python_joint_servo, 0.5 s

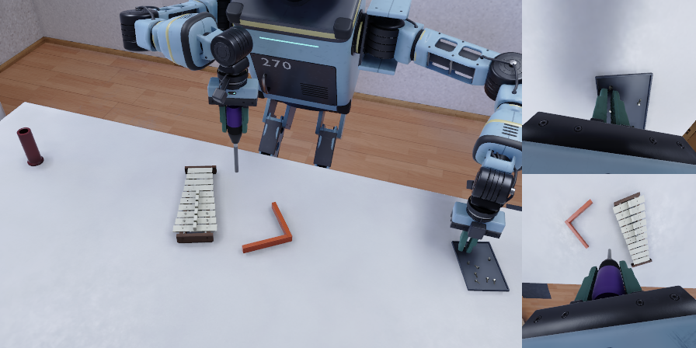R joints 131 18 -84 93 -80 97 -119, 494 -35 268, 4 1 -100, 26 -96 0, 38. L joints 121 76 -113 84 93 -68 8, 463 564 24, 0 0 -100, -1 100 0, 8. Torso joints 381. Base. Camera 1372 341 965, -70 -25 -67, -33 94 0
right.servo_j([2.288, 0.309, -1.472, 1.621, -1.395, 1.698, -2.076])
right.gripper.move(0.038)
left.servo_j([2.108, 1.331, -1.980, 1.465, 1.619, -1.195, 0.135])
left.gripper.move(0.008)
torso.move(0.381)
base.move(0.000, 0.000, 0.000)

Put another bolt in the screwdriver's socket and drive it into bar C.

right.servo_j([2.290, 0.309, -1.471, 1.621, -1.394, 1.700, -2.076])
right.gripper.move(0.001)
left.servo_j([2.085, 1.320, -1.982, 1.453, 1.622, -1.171, 0.118])
left.gripper.move(0.009)
